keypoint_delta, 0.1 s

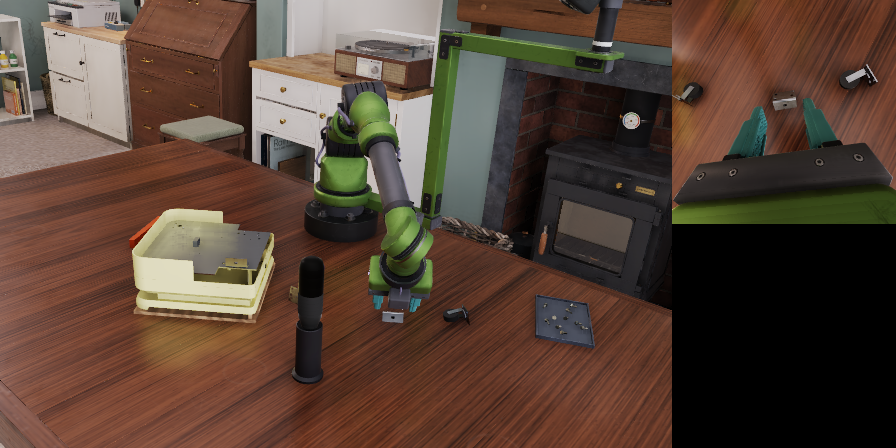R 127 546 945, 5 79 62, 100 0 -7, 48. Camera 1362, 2 40 92, 100 -5 0

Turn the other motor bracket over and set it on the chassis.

R501523518500500501500500501
